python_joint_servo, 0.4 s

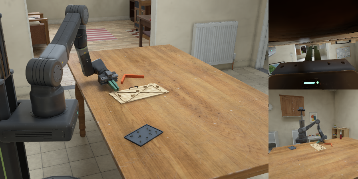R joints -76 72 82 -43 89 -16, 347 344 789, 51 -79 -34, 85 53 3, 6. Torso joints 432. Base. Camera 396 -1154 1420, 3 92 -39, 100 -3 0
arm.servo_j([-1.332, 1.258, 1.434, -0.752, 1.558, -0.286])
arm.gripper.move(0.006)
torso.move(0.432)
base.move(0.000, 0.000, 0.000)

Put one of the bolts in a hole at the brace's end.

arm.servo_j([-1.330, 1.259, 1.440, -0.755, 1.551, -0.281])
arm.gripper.move(0.000)
